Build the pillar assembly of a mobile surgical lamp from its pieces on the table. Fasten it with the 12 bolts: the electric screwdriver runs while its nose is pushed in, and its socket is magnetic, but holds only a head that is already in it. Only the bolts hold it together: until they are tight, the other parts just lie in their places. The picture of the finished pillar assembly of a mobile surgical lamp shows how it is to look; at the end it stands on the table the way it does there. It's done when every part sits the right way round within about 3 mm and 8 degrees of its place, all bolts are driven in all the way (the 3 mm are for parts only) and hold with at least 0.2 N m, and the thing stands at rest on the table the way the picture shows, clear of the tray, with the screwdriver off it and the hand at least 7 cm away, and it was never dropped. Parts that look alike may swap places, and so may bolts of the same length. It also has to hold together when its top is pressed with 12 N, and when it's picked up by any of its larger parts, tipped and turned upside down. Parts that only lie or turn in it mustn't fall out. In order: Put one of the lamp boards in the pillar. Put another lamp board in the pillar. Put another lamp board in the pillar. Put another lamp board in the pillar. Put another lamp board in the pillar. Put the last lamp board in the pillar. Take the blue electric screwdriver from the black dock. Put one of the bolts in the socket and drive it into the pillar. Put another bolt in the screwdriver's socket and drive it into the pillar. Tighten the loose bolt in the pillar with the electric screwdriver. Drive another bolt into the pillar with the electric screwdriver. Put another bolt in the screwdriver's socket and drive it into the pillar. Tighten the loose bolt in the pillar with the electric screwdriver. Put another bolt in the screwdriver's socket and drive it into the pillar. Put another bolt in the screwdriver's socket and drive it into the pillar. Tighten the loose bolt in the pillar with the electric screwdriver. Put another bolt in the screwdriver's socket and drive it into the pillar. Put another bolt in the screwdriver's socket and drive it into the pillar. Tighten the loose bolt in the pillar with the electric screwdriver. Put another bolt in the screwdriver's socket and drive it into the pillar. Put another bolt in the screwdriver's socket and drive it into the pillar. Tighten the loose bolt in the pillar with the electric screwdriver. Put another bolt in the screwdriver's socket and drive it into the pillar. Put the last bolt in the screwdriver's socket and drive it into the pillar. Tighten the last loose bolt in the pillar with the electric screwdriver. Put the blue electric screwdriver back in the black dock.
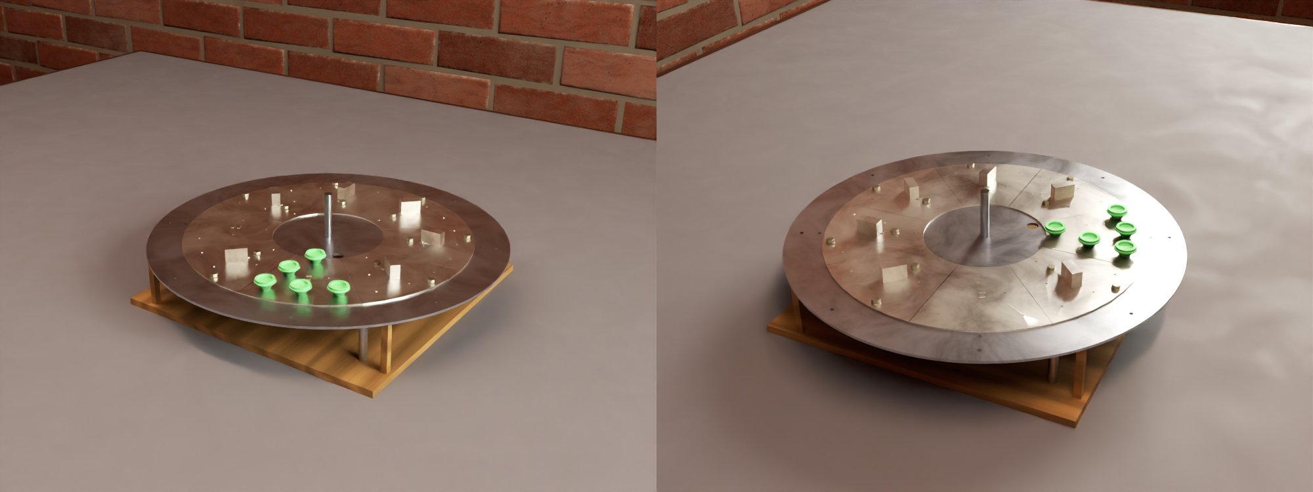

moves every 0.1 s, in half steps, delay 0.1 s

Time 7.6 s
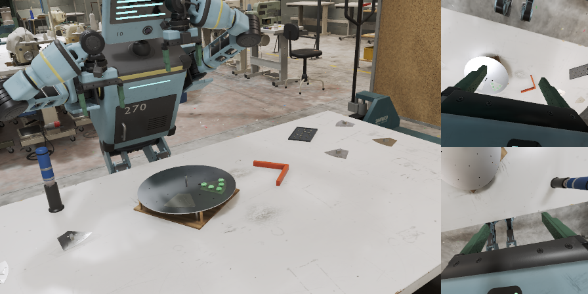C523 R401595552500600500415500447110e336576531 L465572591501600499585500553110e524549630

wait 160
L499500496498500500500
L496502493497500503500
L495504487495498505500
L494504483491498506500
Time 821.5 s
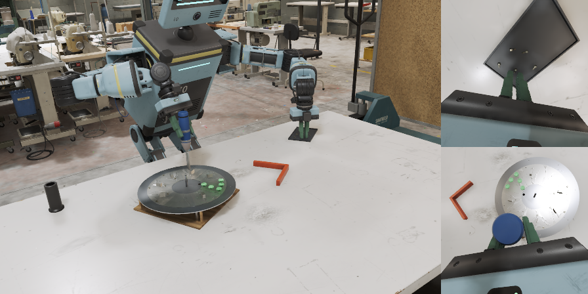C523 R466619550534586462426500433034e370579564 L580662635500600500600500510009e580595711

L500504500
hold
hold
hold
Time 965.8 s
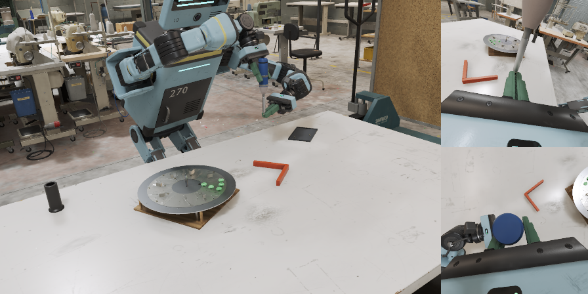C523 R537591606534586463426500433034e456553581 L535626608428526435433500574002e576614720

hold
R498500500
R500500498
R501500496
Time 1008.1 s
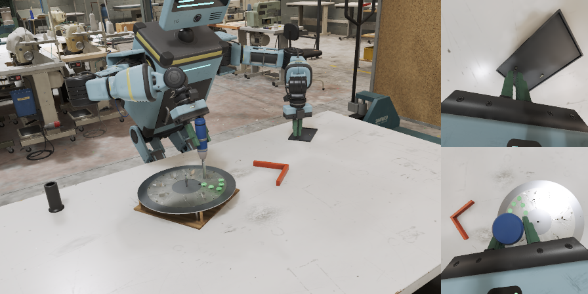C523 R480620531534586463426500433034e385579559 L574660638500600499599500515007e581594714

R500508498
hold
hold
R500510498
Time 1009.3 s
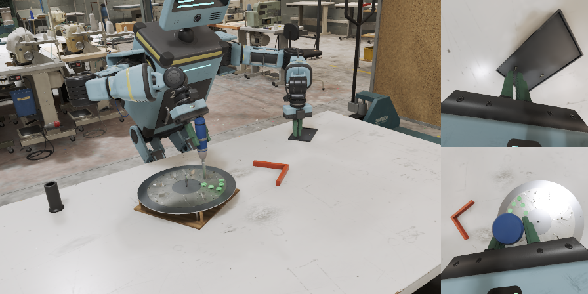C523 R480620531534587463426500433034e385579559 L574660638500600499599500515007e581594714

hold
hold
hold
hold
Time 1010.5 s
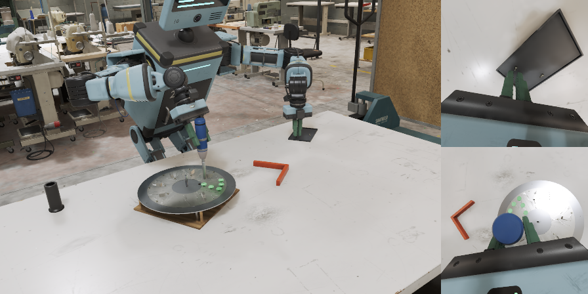C523 R480620531534587463426500433034e385579559 L574660638500600499599500515007e581594714

hold
hold
hold
hold
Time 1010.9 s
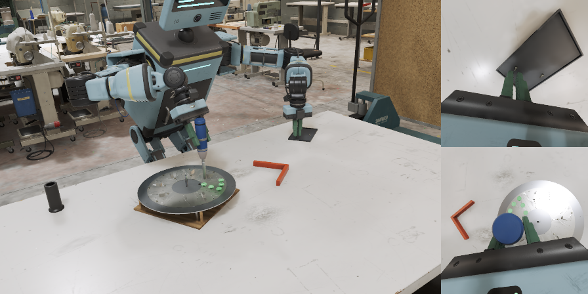C523 R480620531534587463426500433034e385579559 L574660638500600499599500515007e581594714

hold
hold
hold
hold
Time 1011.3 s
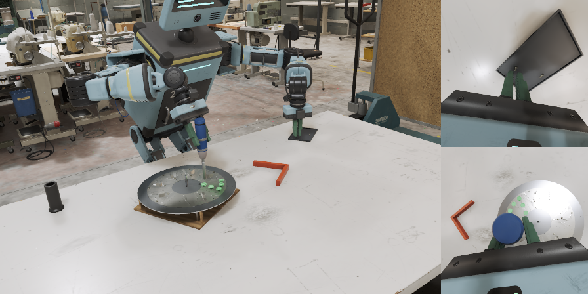C523 R480620531534587463426500433034e385579559 L574660638500600499599500515007e581594714

hold
hold
hold
hold
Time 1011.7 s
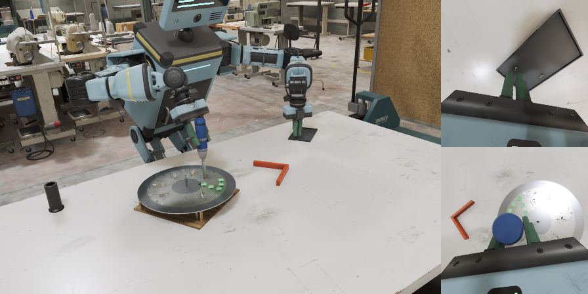C523 R480620531534587463426500433034e385579559 L574660638500600499599500515007e581594714

hold
hold
hold
hold
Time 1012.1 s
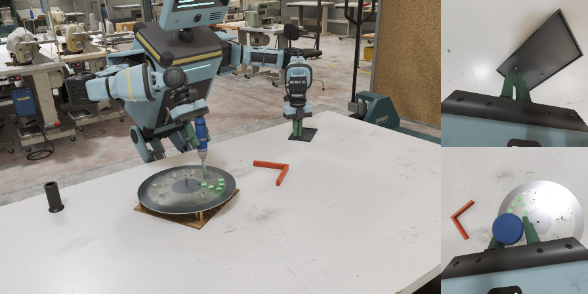C523 R480620531534587463426500433034e385579559 L574660638500600499599500515007e581594714

hold
hold
hold
hold
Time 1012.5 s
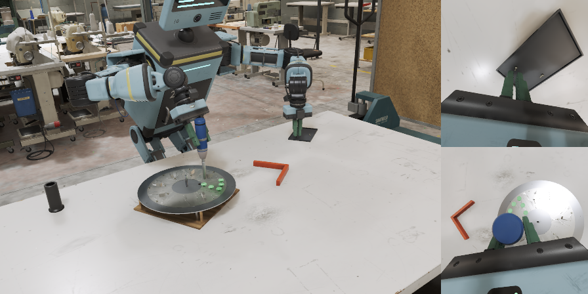C523 R480620531534587463426500433034e385579559 L574660638500600499599500515007e581594714

hold
hold
hold
hold
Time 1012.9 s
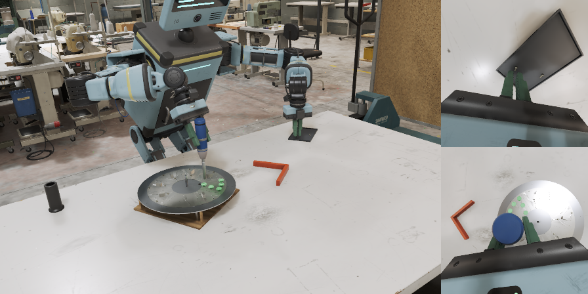C523 R480620531534587463426500433034e385579559 L574660638500600499599500515007e581594714

hold
hold
hold
hold
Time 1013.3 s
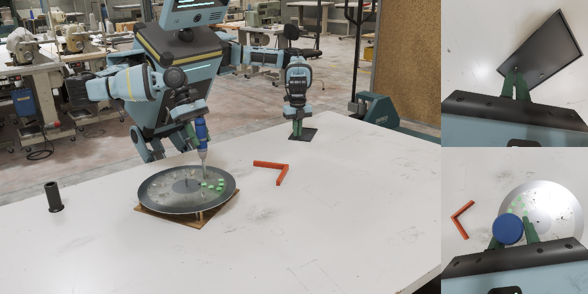C523 R480620531534587463426500433034e385579559 L574660638500600499599500515007e581594714

hold
hold
hold
hold
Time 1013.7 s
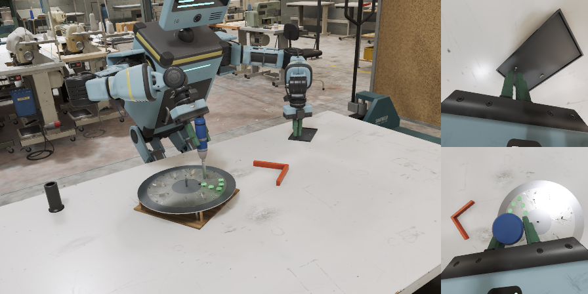C523 R480620531534587463426500433034e385579559 L574660638500600499599500515007e581594714

L500502500500498500500
R500496500 L500506500500494500500
R500494500 L498510502500492500500
R500492500 L498510502500494500500
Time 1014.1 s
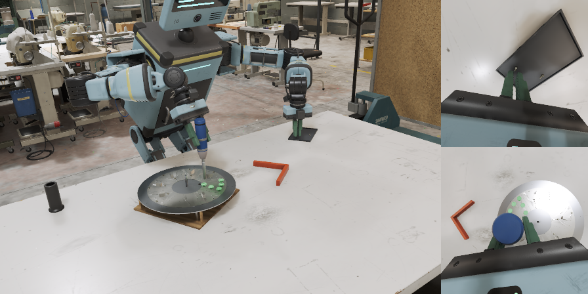C523 R480620531534587463426500433034e385579559 L574661638500600499599500517007e581594714

R500488502 L498508500500496500500
R500484502 L500508500
R500484502 L500508502
R500476500e500486502
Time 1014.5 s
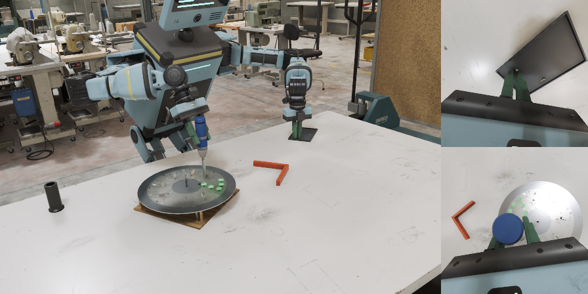C523 R480618531533587463426500433034e385578559 L573663638500600499598500520007e581595714

R504470507
R518478527
R528494543 L498502500
R530496545
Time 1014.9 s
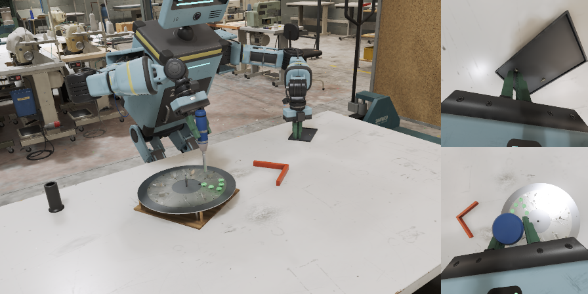C523 R482614533533587463426500433034e387576559 L574663638500600499598500520007e581594714

R524504536
R513514522
R504520509
R503518503
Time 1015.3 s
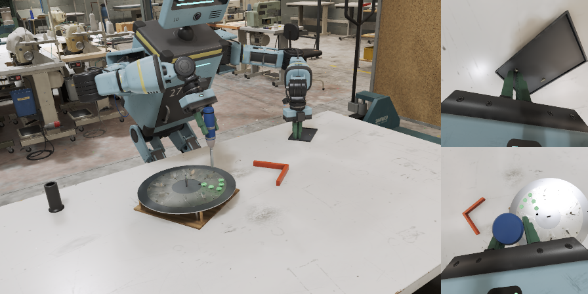C523 R487615541533587463426500433034e392576558 L574663638500600499598500520007e581594714

R500512502
R500504502
hold
R500498500
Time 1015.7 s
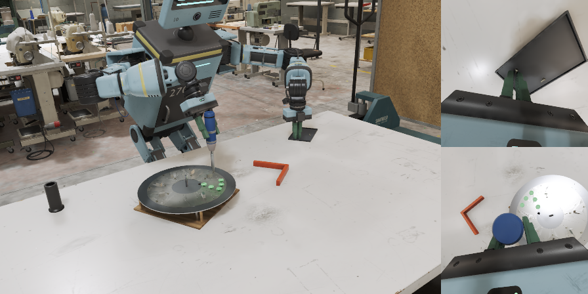C523 R487618541533587463426500433034e392577558 L574663638500600499598500520007e581594714

hold
hold
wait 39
L500502500500500500503
R500500500 L500502500500500500503
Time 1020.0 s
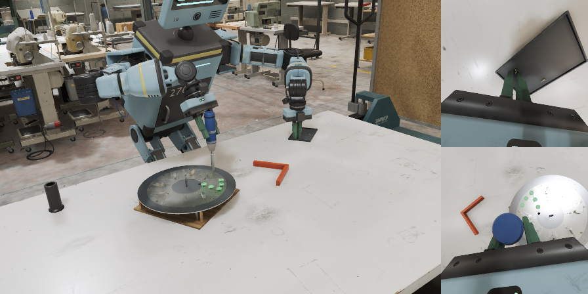C523 R487618541533587463426500433034e392577558 L573663638500600499598500520007e581594714

R500504500 L500502500500500500497
R500504498
R502502498 L500502502
R502500500
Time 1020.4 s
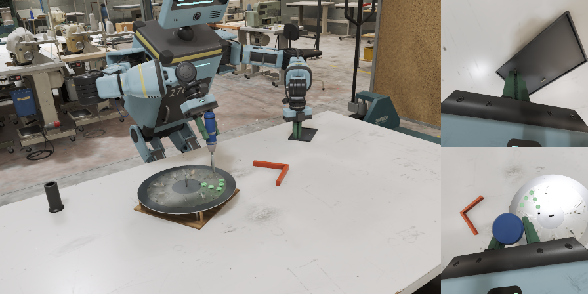C523 R487619541533587463426500433034e392577558 L573663638500600500598500520004e581594714

L501502504
R500502502 L499502506
R498502502
L501502506
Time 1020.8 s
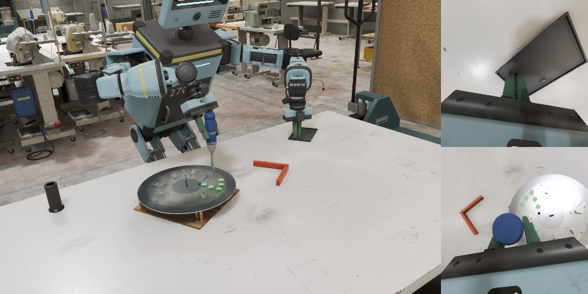C523 R487619541533587463426500433034e392577558 L573663638500600499598500520004e581594715

R496500499 L501500506
L501500506
R500500498 L499500504
R502500498
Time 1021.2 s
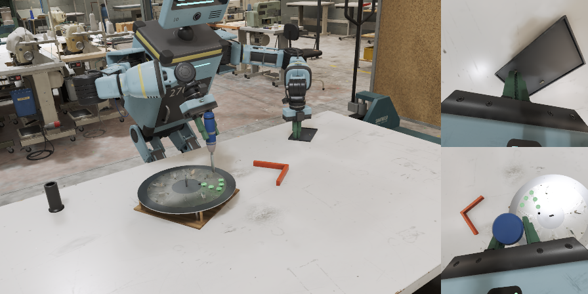C523 R487619541534586463426501433034e391578558 L573663639500600499598500520004e581594715

L500500500500500500495
hold
R500500500
hold
